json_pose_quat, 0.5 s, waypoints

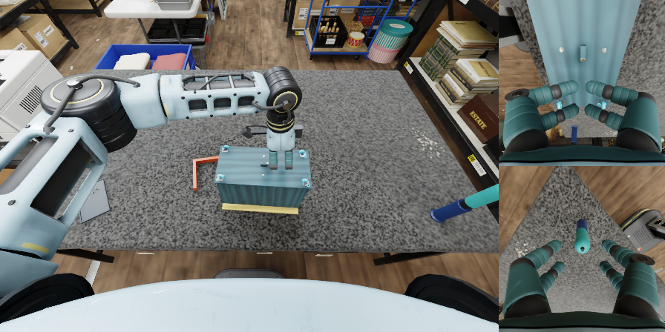R 335 -672 1044, 0 0 -100, -70 71 0, 56, tips 19 -36 131, 19 36 131, -19 36 131, -19 -36 131. L 435 -90 991, -1 -14 -99, 100 -7 -1, 7, tips 19 12 109, 19 -12 109, -19 -11 110, -19 12 109. Base. Head 0 58. Camera 122 -3 1452, 53 0 -85, 0 -100 0
{"right": {"position": [0.335, -0.672, 1.044], "rotation": [0.002, 0.380, -0.925, 0.000], "gripper": 0.056, "thumb": [0.019, -0.036, 0.131], "index": [0.019, 0.036, 0.131], "middle": [-0.019, 0.036, 0.131], "ring": [-0.019, -0.036, 0.131]}, "left": {"position": [0.435, -0.090, 0.991], "rotation": [0.046, 0.729, 0.681, -0.053], "gripper": 0.007, "thumb": [0.019, 0.012, 0.109], "index": [0.019, -0.012, 0.109], "middle": [-0.019, -0.011, 0.110], "ring": [-0.019, 0.012, 0.109]}, "base": [0.000, 0.000, 0.000], "head": [0.001, 1.013]}

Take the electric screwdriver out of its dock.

{"right": {"position": [0.344, -0.662, 1.012], "rotation": [0.006, 0.384, -0.923, 0.007]}, "left": {"position": [0.435, -0.091, 0.990], "thumb": [0.019, 0.011, 0.109], "index": [0.019, -0.011, 0.110], "middle": [-0.019, -0.011, 0.109], "ring": [-0.019, 0.011, 0.109]}}
